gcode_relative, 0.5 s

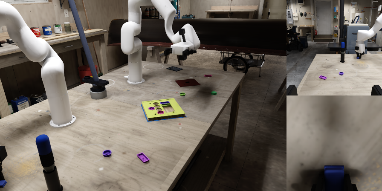R 208 -729 25, 0 0 -100, -55 84 0, 24. L 482 73 300, 0 -100 0, -100 0 0, 89. Camera 950 -951 555, -50 77 -39, 85 53 -4

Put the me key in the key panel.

T1 G91 G1 X2.3 Y7.0 Z39.7 A1.4 B0.1 C-0.5 S18.1
T2 G91 G1 X0.0 Y0.0 Z0.0 A0.0 B0.0 C0.0 S67.0
